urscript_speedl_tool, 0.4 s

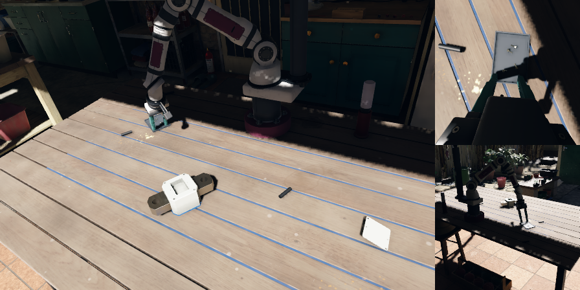R -324 630 1044, -21 90 38, 87 0 49, 41. Camera 650, -8 59 80, 99 14 0

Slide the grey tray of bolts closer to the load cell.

speedl(in_tool([0.036, -0.005, -0.027, -0.01, -0.07, -0.03]), a=5)
rq_move(108)
